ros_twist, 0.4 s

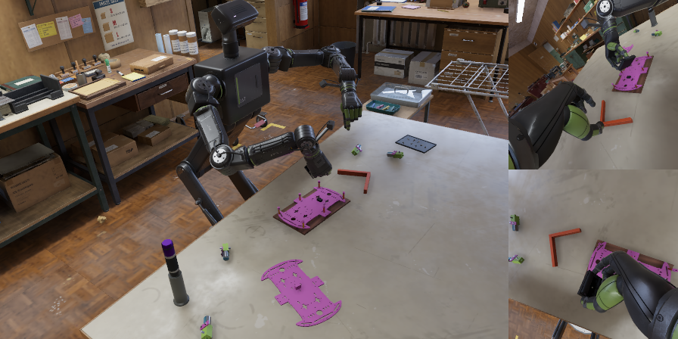R 495 -96 899, -56 58 -60, 72 -1 -69, 33, tips 15 12 124, 15 76 125, 6 45 63, -10 43 56, -22 42 51. L 473 153 949, 16 -27 -95, -60 74 -31, 21, tips 16 -22 124, 16 -73 125, 6 -44 72, -10 -40 64, -21 -39 57. Base. Camera 1262 -1291 1759, -58 63 -52, 77 63 -9

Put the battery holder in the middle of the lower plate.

right_twist: {linear: {x: 0.025, y: -0.084, z: -0.023}, angular: {x: -0.59, y: -0.65, z: 0.12}}
right_gripper: {position: 0.018}
right_thumb: {thumb_x: 0.000, thumb_y: 0.000, thumb_z: 0.000}
right_index: {index_x: 0.000, index_y: 0.000, index_z: 0.000}
right_middle: {middle_x: 0.000, middle_y: 0.000, middle_z: 0.000}
right_ring: {ring_x: 0.000, ring_y: 0.000, ring_z: 0.000}
right_little: {little_x: 0.000, little_y: 0.000, little_z: 0.000}
left_twist: {linear: {x: -0.048, y: 0.183, z: -0.056}, angular: {x: 0.36, y: 0.37, z: 0.87}}
left_gripper: {position: 0.025}
left_thumb: {thumb_x: -0.001, thumb_y: -0.009, thumb_z: -0.001}
left_index: {index_x: 0.001, index_y: 0.009, index_z: 0.000}
left_middle: {middle_x: 0.000, middle_y: 0.000, middle_z: 0.000}
left_ring: {ring_x: 0.000, ring_y: 0.000, ring_z: 0.002}
left_little: {little_x: 0.000, little_y: 0.000, little_z: 0.003}
cmd_vel: {linear: {x: 0.000, y: 0.000}, angular: {z: 0.000}}
